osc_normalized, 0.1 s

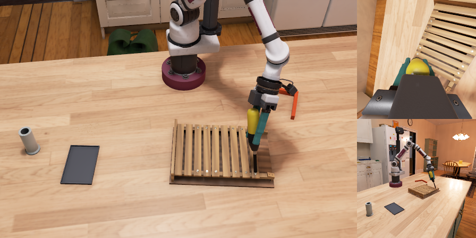R 458 135 150, 43 -26 -86, -90 -15 -40, 34. Camera 1131 -171 995, -67 9 -74, 13 99 0

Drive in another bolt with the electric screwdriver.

[0.004, 0.000, 0.019, 0.006, 0.016, -0.001, 0.40]
